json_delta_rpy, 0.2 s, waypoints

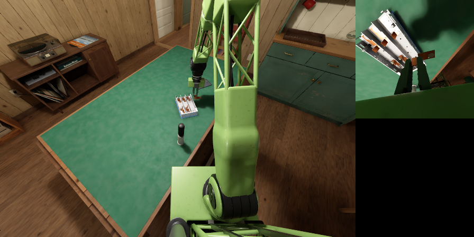R 710 62 110, -20 -1 -98, -7 -100 3, 13. Base. Head 0 54. Camera 13 195 783, 59 0 -81, 0 -100 0

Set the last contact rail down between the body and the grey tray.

{"arm": {"position": {"x": 35.6, "y": -16.8, "z": -6.0}, "rotation": {"roll": 0.6, "pitch": -0.4, "yaw": -15.5}, "grip": 0.00}}
